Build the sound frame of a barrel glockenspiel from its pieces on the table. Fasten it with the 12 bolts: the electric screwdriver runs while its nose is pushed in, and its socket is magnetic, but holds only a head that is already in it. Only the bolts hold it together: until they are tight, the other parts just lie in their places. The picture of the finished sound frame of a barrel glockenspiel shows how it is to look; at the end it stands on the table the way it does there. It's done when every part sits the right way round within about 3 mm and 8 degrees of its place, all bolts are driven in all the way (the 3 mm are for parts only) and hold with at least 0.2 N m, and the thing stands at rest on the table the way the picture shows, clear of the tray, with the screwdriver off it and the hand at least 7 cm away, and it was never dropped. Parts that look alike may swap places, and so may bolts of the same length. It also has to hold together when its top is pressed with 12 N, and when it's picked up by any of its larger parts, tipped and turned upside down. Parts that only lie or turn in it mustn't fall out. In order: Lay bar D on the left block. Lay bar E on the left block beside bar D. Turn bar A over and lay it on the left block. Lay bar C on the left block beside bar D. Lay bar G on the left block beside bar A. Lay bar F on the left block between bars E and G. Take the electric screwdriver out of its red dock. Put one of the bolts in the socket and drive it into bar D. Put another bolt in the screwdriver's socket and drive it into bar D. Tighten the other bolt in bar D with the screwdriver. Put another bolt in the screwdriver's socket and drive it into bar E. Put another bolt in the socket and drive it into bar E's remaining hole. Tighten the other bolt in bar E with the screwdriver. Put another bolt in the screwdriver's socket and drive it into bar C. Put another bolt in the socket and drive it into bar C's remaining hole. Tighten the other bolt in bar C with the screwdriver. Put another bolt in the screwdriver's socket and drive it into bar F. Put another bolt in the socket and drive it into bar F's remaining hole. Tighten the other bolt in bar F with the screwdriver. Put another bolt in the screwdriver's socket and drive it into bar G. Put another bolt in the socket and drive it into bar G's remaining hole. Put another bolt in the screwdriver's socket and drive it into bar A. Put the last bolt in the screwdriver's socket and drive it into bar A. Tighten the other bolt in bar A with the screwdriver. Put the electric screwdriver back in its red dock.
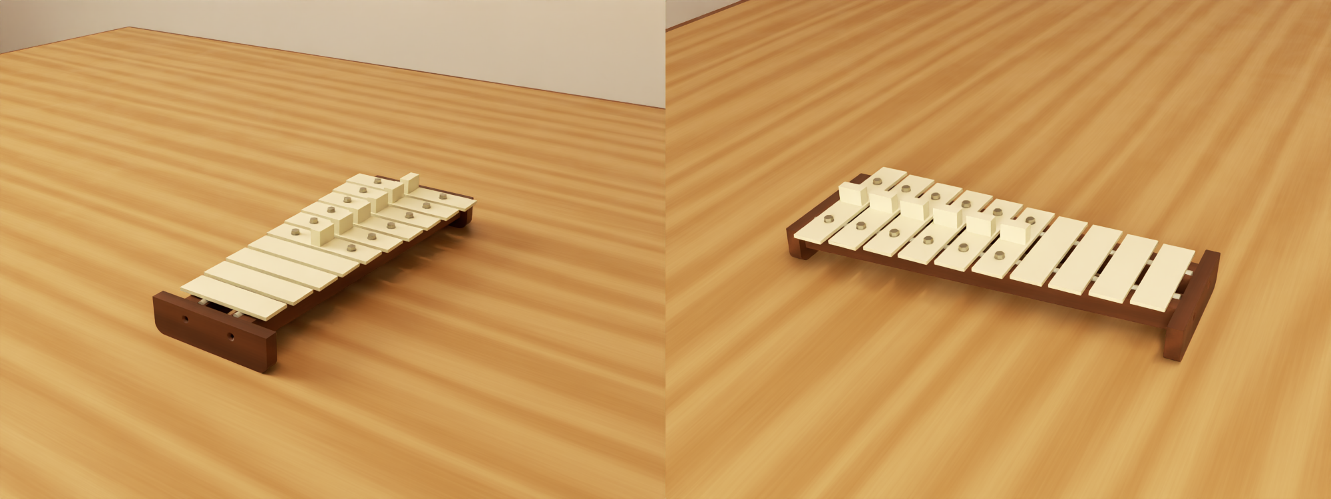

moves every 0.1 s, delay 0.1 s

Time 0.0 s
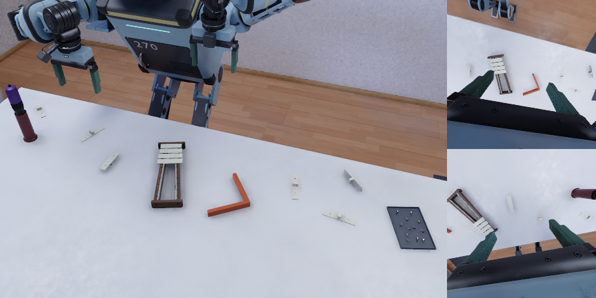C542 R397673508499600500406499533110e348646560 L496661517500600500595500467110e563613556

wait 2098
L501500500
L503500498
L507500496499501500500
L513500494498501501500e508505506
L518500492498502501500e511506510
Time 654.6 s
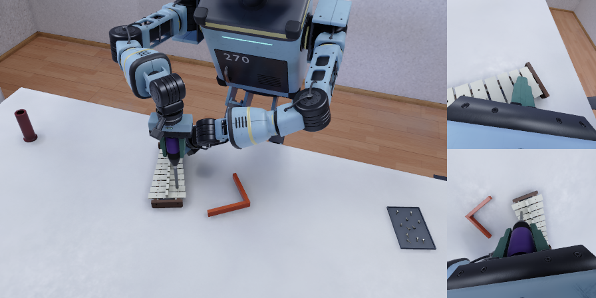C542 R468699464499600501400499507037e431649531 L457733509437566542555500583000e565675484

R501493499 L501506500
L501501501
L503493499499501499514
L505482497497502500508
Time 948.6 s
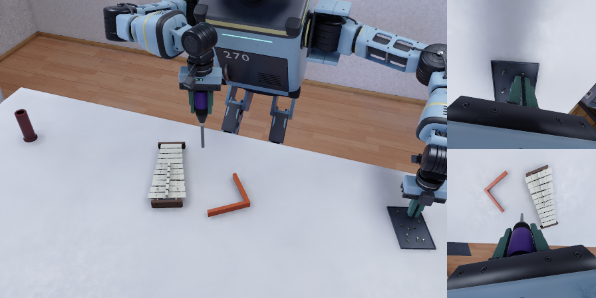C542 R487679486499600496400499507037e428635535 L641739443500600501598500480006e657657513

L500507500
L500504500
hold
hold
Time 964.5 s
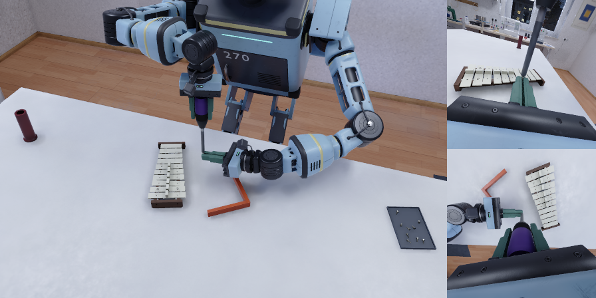C542 R487684486499600496400499507037e427638535 L487721487406513532532500595002e610702496

R500507500
R501507500
hold
hold
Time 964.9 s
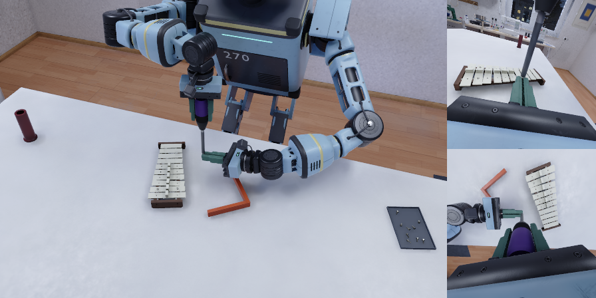C542 R487686486499600496400499507037e427639535 L487722487406514532532500595002e610702495

R500499500
R499496500
hold
R500500501
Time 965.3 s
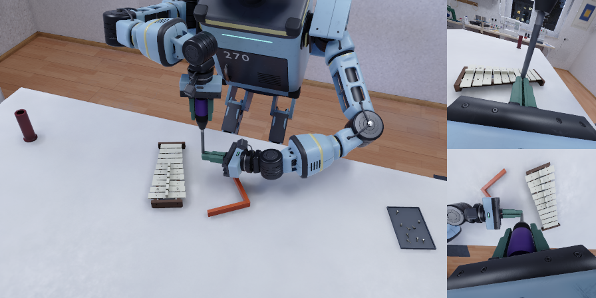C542 R487684486499600496400499507037e427638535 L487721487406513532532500595001e610702495

hold
hold
hold
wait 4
R500500500
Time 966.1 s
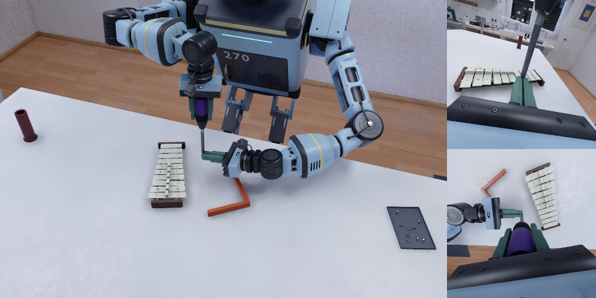C542 R487685486499600496400499507037e427638535 L487721487406513532532500595001e610702495

hold
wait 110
L500500500500500500516
hold
hold
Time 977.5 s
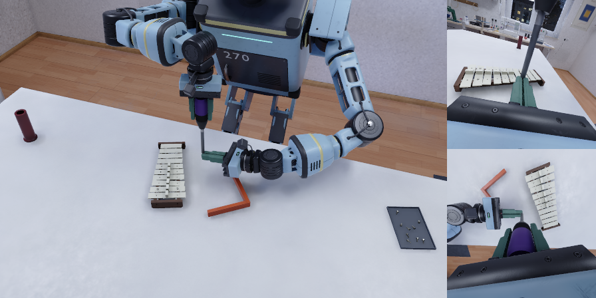C542 R487685486499600496400499507037e427639535 L487721487406513532532500595011e610702495

hold
hold
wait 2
R496498501
R490497502
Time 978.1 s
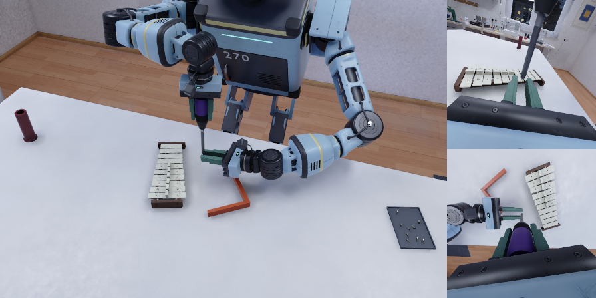C542 R487685486499600496400499507037e426639536 L487721487406513532532500595017e610702495

R485499498 L504500499
R481502490 L508501498
R477506479 L501503502498502496500
R473509471 L490504509496504492500
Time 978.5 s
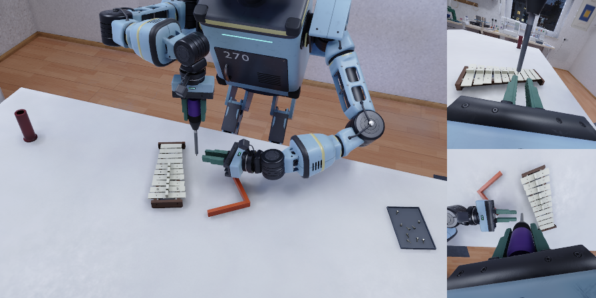C542 R480685483499600496400499506037e424640537 L489722487406514532533500595017e611701495

R472510470 L476505517494505488500
R475510473 L466507524492507484500
R483512481 L462507527490508482500
R491515489e501505498 L462508527490508481483
